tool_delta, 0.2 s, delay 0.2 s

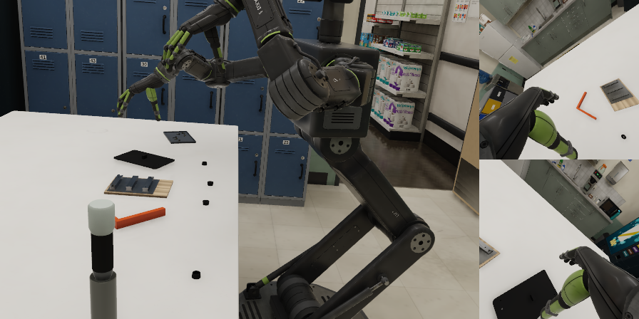R -291 353 1443, -7 100 -1, -99 -7 -7, 96, tips 15 -12 123, 21 106 124, 4 106 125, -13 107 122, -28 104 102. L -87 138 1044, 0 100 0, 98 0 21, 96, tips 15 12 123, 21 -106 124, 4 -106 125, -13 -107 122, -28 -104 102. Base. Camera 507, 2 31 95, 100 -7 0

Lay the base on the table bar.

R493487511508500504500t500500500i500500500m500500500r500500500l500500500 L500500500 B500500500
